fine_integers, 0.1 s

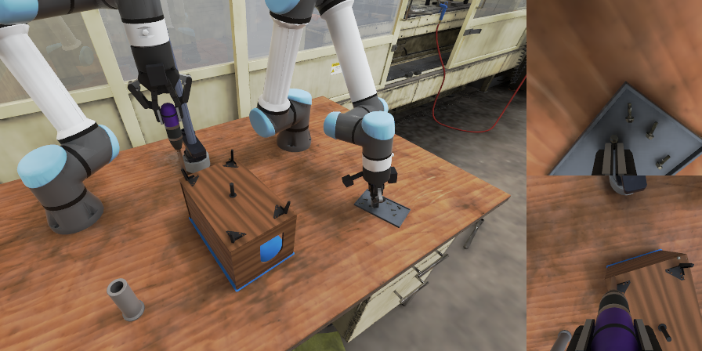R 254 -93 1118, 0 1 -100, 21 98 1, 34. L 514 414 791, 12 18 -98, -83 56 0, 2. Camera 861 -183 1394, -67 38 -64, 50 87 -2
25381,-9327,111818,-3333,-31200,-124,3358,51383,41438,79126,-13798,26065,1479,166

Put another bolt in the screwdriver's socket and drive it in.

25360,-9346,111558,-3336,-31222,-127,2381,51393,41535,80392,-13791,26060,1484,0
